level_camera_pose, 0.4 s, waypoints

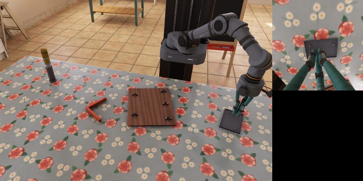R 494 716 758, -5 100 1, 16 2 -99, 10. Base. Camera 766, -1 60 80, 100 1 0
R623679439495600501516502401010 B500500500

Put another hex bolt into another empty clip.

R613678445480598506562517423008
